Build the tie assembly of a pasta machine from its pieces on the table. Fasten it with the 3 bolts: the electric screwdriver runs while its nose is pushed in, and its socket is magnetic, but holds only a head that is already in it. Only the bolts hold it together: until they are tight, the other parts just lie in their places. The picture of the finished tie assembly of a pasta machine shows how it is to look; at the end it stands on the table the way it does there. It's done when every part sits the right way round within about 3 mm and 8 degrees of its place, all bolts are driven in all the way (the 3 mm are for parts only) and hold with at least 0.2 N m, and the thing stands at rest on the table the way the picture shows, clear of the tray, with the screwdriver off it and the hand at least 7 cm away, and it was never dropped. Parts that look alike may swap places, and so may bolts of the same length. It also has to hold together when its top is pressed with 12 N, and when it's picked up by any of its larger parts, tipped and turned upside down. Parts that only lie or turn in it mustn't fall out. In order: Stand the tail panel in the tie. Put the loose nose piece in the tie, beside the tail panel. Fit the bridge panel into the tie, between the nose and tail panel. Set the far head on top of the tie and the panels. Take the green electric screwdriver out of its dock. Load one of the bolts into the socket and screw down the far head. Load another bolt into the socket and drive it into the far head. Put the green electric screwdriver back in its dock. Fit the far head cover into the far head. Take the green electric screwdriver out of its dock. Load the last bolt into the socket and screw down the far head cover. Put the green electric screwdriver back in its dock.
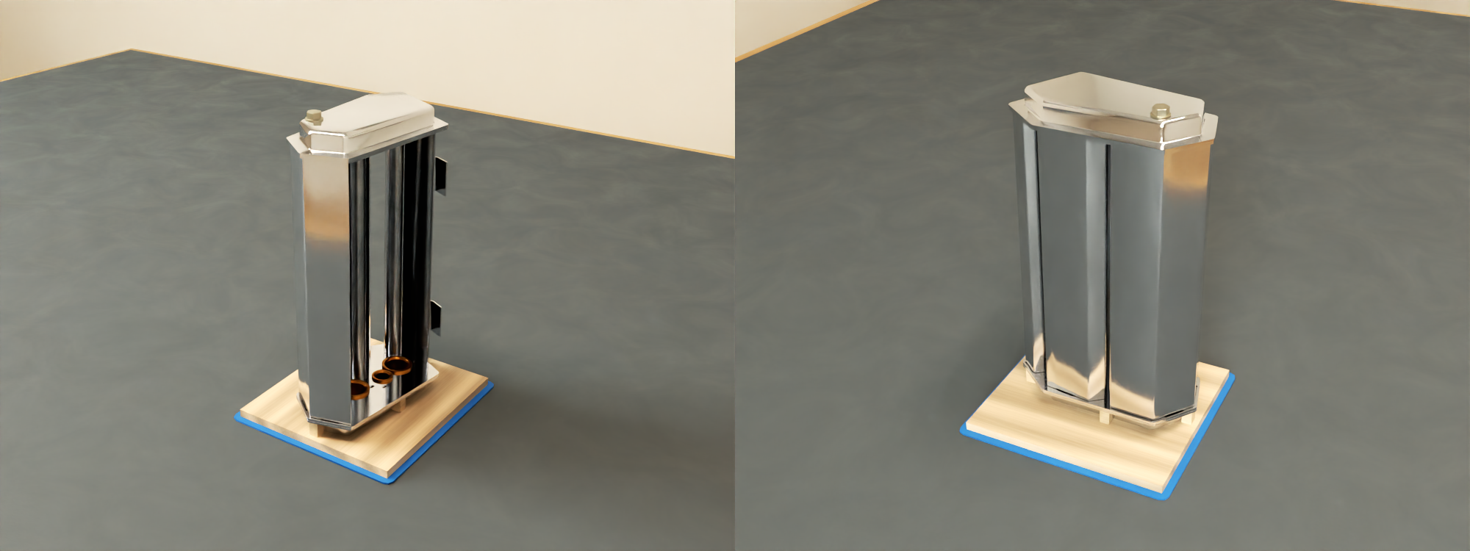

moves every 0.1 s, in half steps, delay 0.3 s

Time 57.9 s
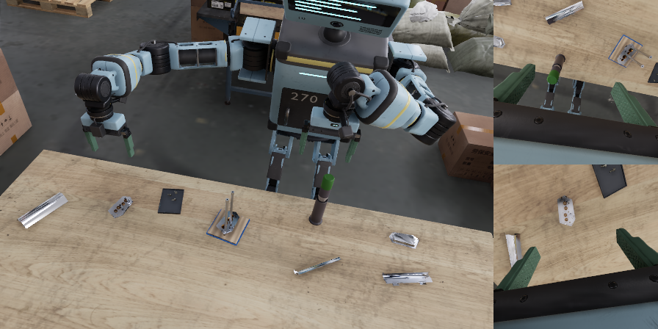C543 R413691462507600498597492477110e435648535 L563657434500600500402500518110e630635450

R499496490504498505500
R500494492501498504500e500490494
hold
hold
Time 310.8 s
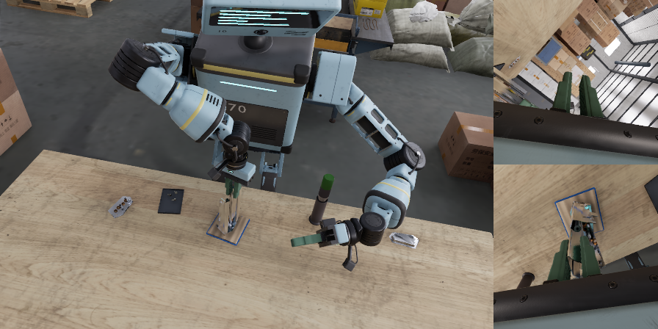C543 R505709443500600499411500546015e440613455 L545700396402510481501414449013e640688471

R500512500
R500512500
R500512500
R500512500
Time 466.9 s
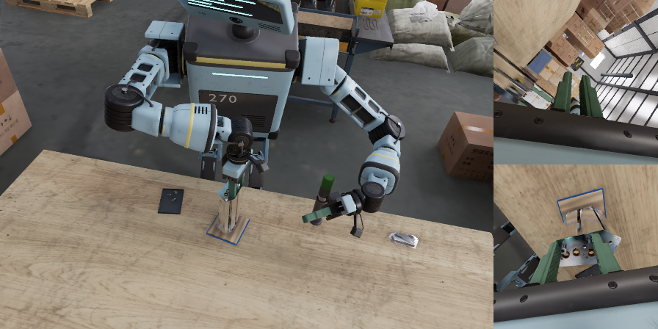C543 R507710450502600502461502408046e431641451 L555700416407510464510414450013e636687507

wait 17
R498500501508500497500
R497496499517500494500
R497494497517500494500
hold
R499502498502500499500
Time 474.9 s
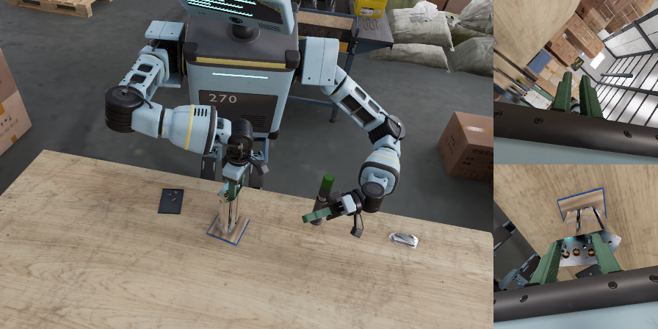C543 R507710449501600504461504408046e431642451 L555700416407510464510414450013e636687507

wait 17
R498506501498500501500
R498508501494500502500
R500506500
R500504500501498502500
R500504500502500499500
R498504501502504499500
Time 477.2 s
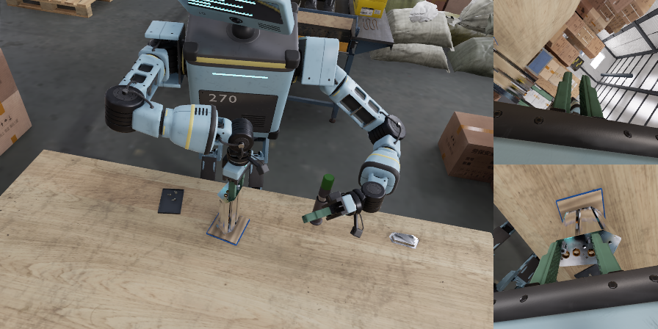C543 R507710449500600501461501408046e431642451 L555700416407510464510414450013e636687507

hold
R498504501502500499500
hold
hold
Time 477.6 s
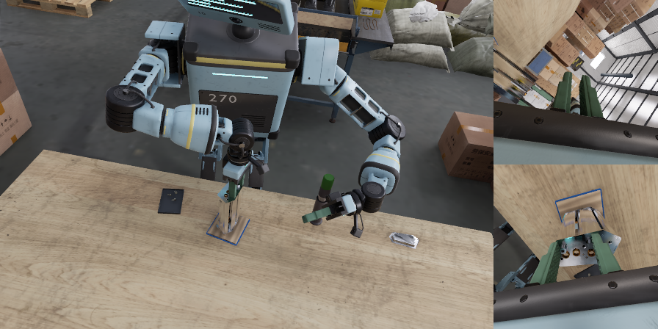C543 R507710449500600501460501408046e432642451 L555700416407510464510414450013e636687507

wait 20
R500506500500500500500
R501506502
hold
hold
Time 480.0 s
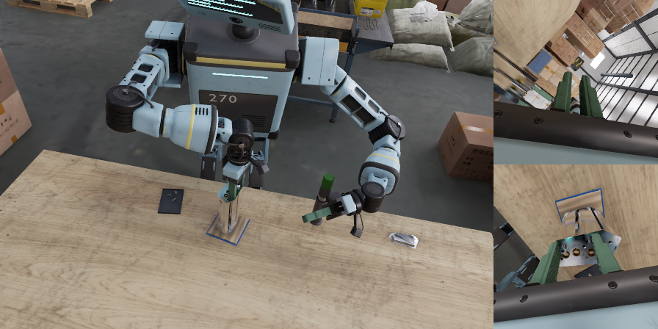C543 R507710449500600502460502408046e431642451 L555700416407510464510414450013e636687507

R499506503
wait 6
R499506503500500500500
hold
hold
hold
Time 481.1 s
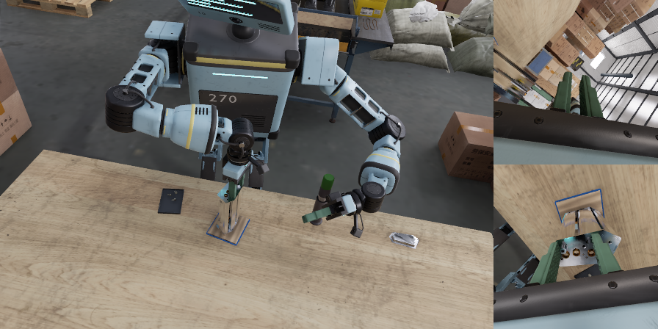C543 R507710449501600501460501408046e431642451 L555700416407510464510414450013e636687507

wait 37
R501502502
hold
R501500502
R501500502500500500514
R501498502500500500508e501492502
hold
hold
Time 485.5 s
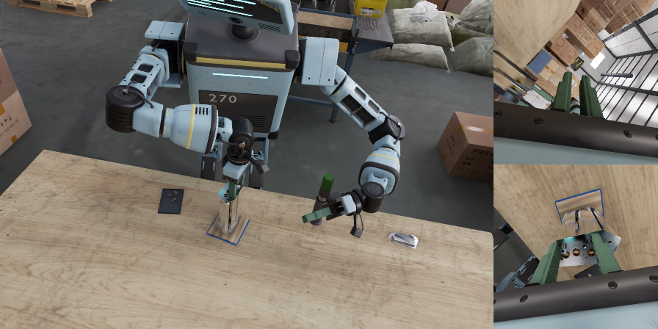C543 R507710449500600501460501408046e432642451 L555700416407510464510414450013e636687507

hold
hold
hold
hold
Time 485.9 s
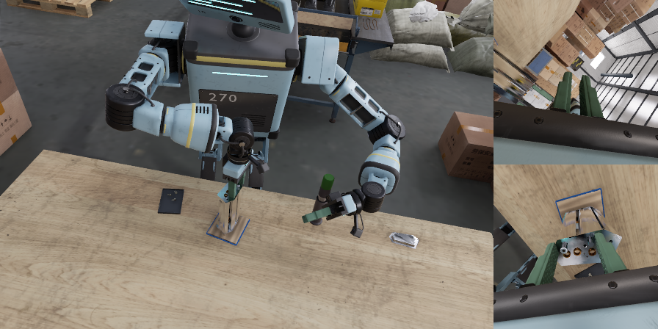C543 R508710449500600501460501408054e432641451 L555700416407510464510414450013e635687507

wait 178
E508500
E532500
E564500
E592500
E605500
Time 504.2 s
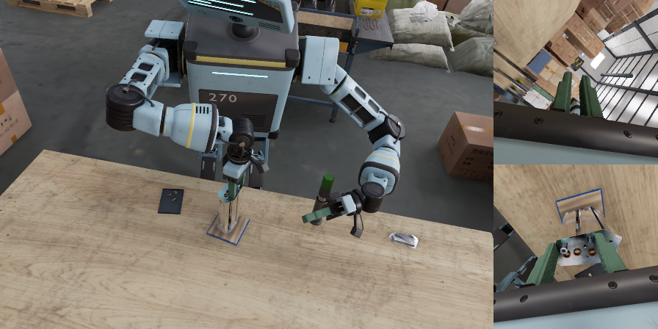C543 R508710449500600501460501408054e432641451 L555700416407510464510414450013e635687507

E598500
E572500
hold
hold
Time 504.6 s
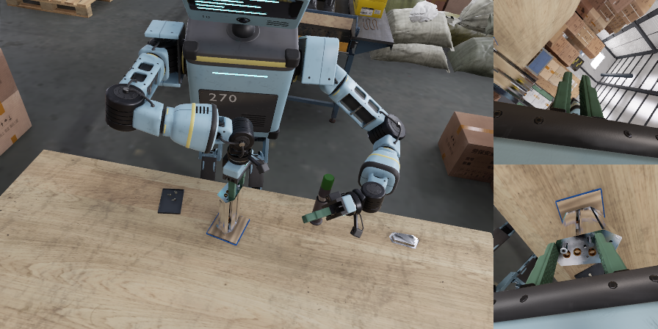C543 R508710449500600501460501408054e432641451 L555700416407510464510414450013e635687507

hold
hold
hold
hold
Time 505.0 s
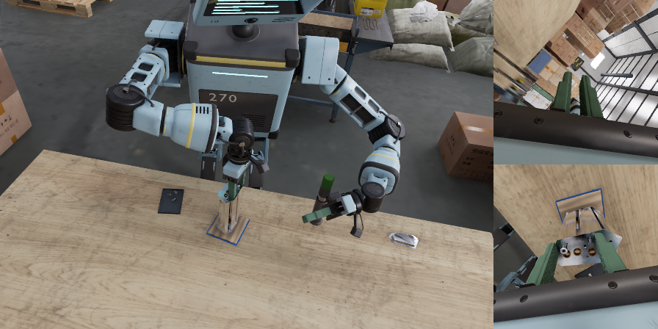C543 R508710449500600501460501408054e432641451 L555700416407510464510414450013e635687507

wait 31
R500490500 L508494500501500496500
R500470500 L524484503505500489500
R498456499500502500500 L540474505507500483500
R498450501500508500500 L552468508508500477500
R496456501502520499500 L561462511512498470500
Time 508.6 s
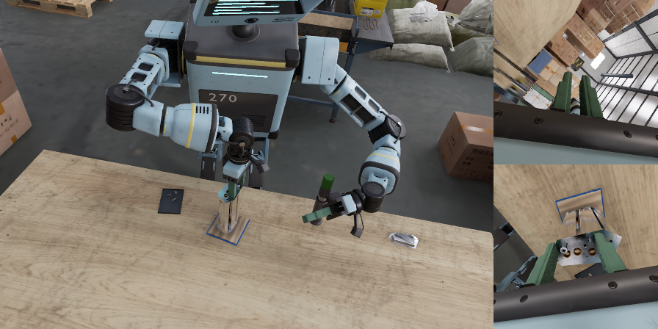C543 R508709449500600501460501408054e432641451 L556700416407511464509414450013e636686507

R491466502502536499500e486478504 L574456510514498464500
R487478503502548499500 L576460519515500461500
R485488502502552499500 L569472530518500457500
R485494502502554499500 L558484539519498453500
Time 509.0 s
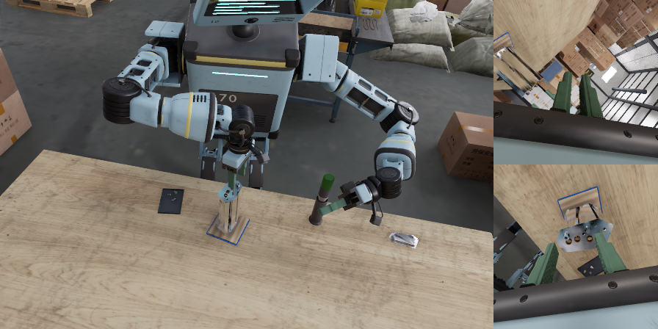C543 R507699449501600501454502411054e430636452 L567693418411529465495417444013e643672509

R485496502502554499500e480490505 L548494545520498452500
R484500504504554499500 L538502550520500450500
R484502504504554499500 L528510556522500450500
R487502503504554499500 L516514561522498452505
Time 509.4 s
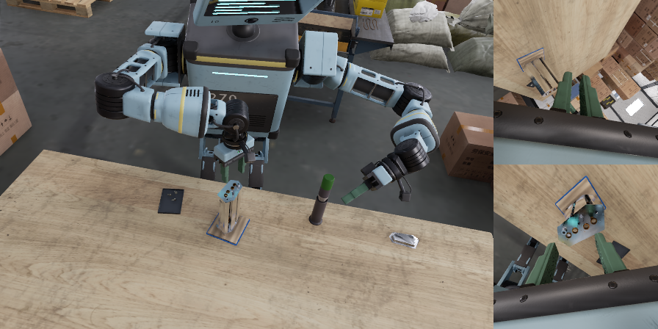C543 R504696450503600502423504436054e426634453 L582687424426560470471431434013e648657513

R487502503504554499500e482494505 L502518567522498452500
R484504504504554499500 L488518573522500452526
R482504503504554499500 L472516577521500454500
R482508503504554501500 L466514571517500461537
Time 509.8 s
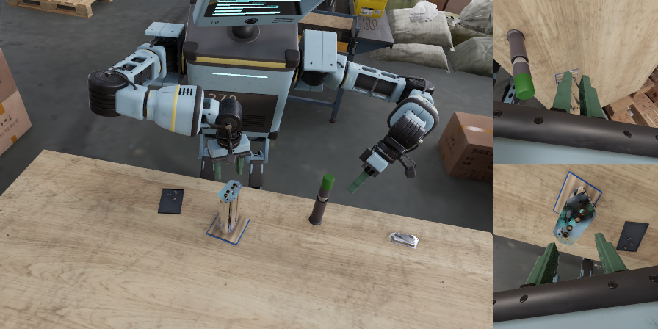C543 R501696451505600503404506473054e422633454 L589688436455587481451458424013e649652514

R484508504504552501500e484494506 L467512557512500470500
R484508504504552501500 L476508541510500478519
R484506504504554501500 L484506529508500486500
R484508504504554501500 L488504520507500491500
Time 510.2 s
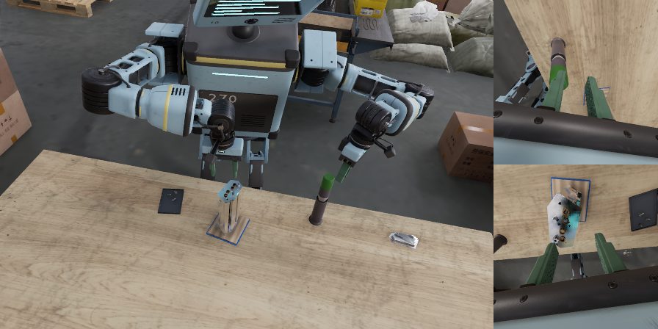C543 R497697451507600504401506514054e417632455 L584692452487599494442487419037e647655506

R484510506506554500500 L493502510504500495500
R484510506506554500500e481498507
R484510506504554501500 L498500501e500494500
R482508505503552503500
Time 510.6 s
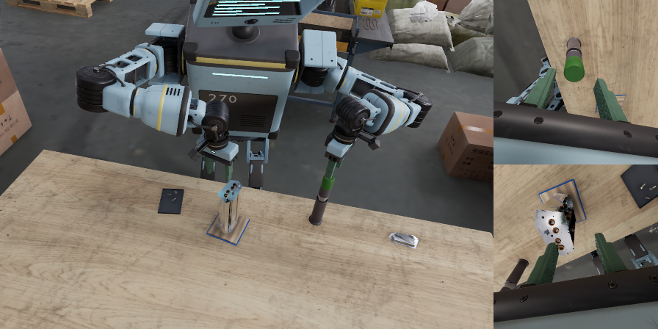C543 R493699452508600504415505553054e413632456 L581693459499600499442499419056e644658499

R482510505506552502500 L500500500
R481514507506554502500
R482512505506554502500
R482512505506554502500
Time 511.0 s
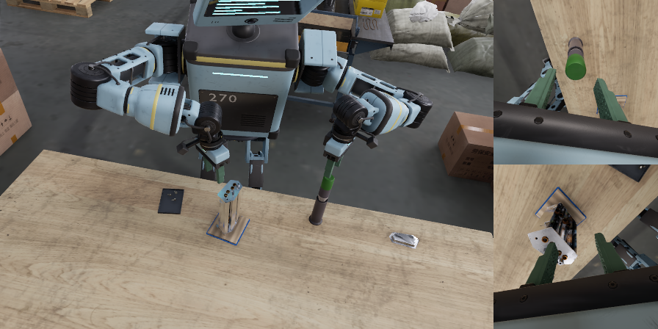C543 R490700454509600503443502582054e410631458 L580693459500600500442500419056e643657499

R482512505506554502500
R481512507505554504500e485498508
R481514507505554504500
R481512507504552501500
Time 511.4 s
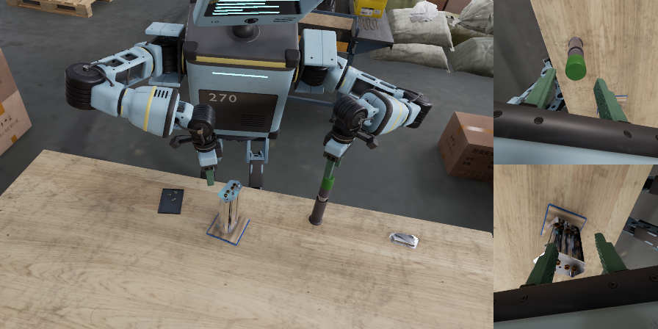C543 R486703455509599504477498597054e405633460 L580693459500600500442500419056e644657499

R481516509506552502500
R481514507505554504500e486500506
R481514507505554504500
R479514509503554503500
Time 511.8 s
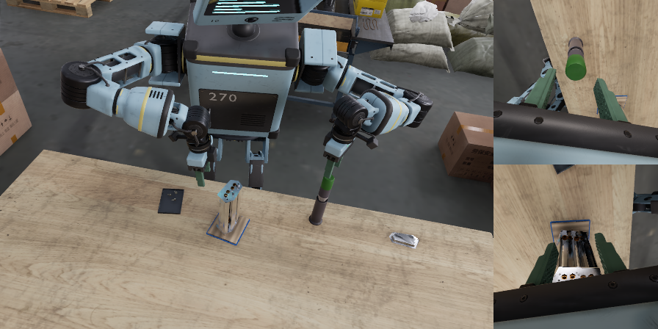C543 R482706457510599504523494597054e402633462 L580693459500600500442500419056e644657499

R479516509503554503500
R481516509505554504500
R481516509505554504500e485504508
R479516509503552503500
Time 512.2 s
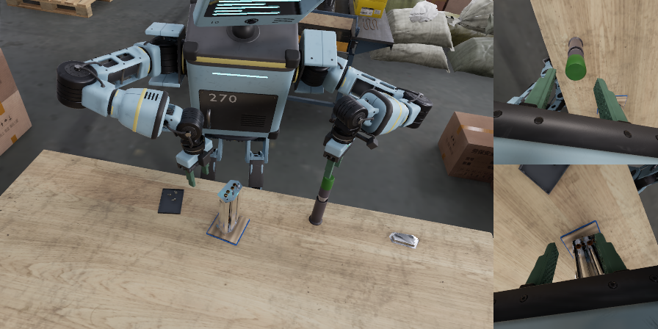C543 R477709458509600503560492579054e398635464 L580693459500600500442500419056e644658499

R479516509503552503500
R480518511503554503500
R480518511503554503500e485508510
R478518511503554503500
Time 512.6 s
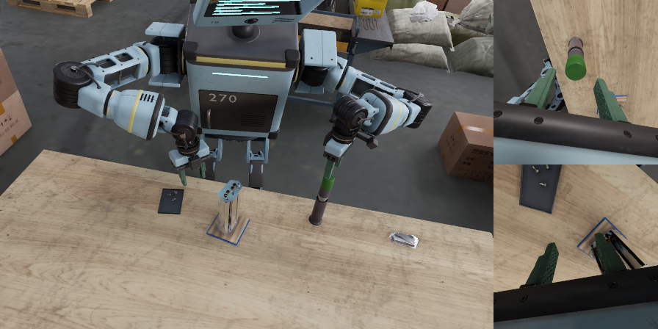C543 R473713460508600503587492548054e395636466 L580693459500600500442500419056e644658499

R478518511503554503500
R478518511503554503500
R478518511503554503500e485510510
R478520512503554503500
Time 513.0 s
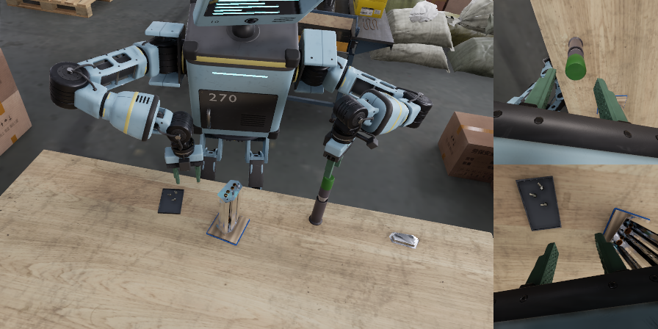C543 R469717463507600503599493509054e391639468 L580693459500600500442500419056e643657499

R478520511503554503500
R480520511501554504500
R478520512501552504500
R478522512501552502500e486512515
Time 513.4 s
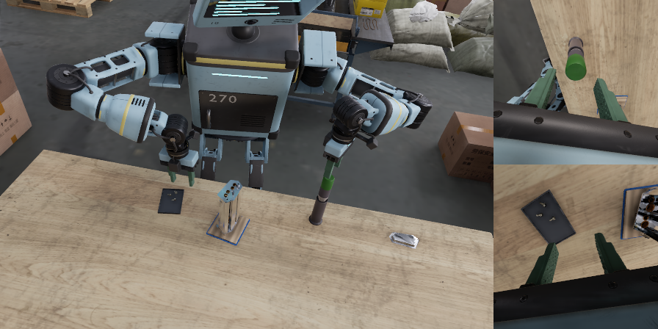C543 R464721465506600503594496467054e387642471 L580693459500600500442500419056e644658499

R478522512501554502500
R480524513501554504491
R478530512501554504500
R480530511501550504491
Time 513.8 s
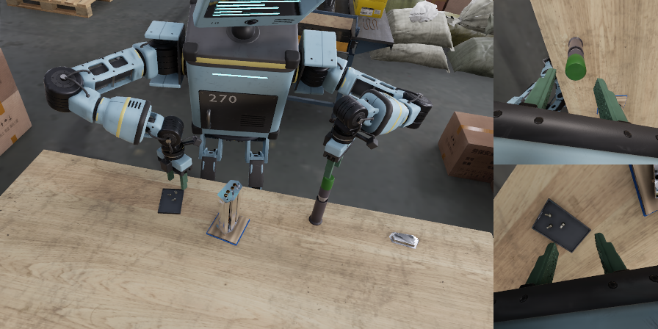C543 R459726467504600502574498432054e384646474 L580693459500600500442500419056e644658499

R480526511499542504500
R485520508499534502494
R490516507499526502500e496506507
R493510502499516502500
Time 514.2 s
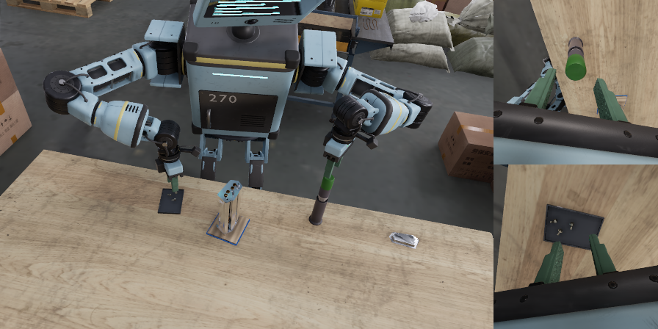C543 R454732470501600501541501409037e381651477 L580693459500600500442500419056e644658499

R498504501
hold
R500500500
hold
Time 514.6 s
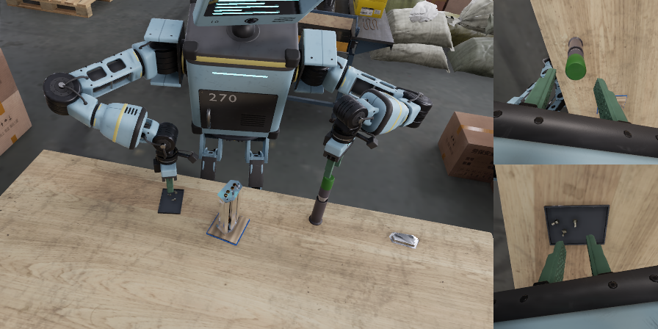C543 R451735472500600501522501402031e380653479 L580693459500600500442500419056e644657499

hold
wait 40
L500508500
L500520500
L500534500
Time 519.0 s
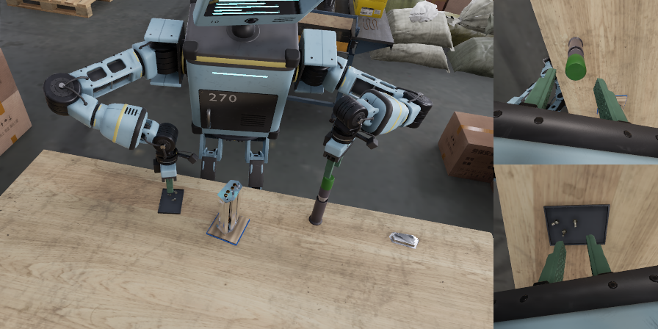C543 R451736472500600501522501402031e380653479 L580693459500600500442500419056e643657499

L500544500
L499554502
L499562502
L500564500
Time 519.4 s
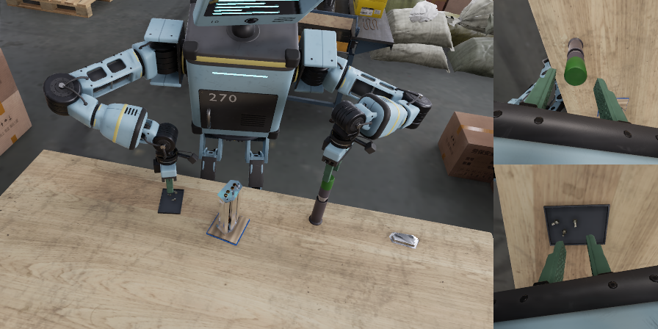C543 R451736472500600501522501402031e380653479 L580699459500600500442500419056e644659500

L501556498
L500542500
L499530502
L499520502
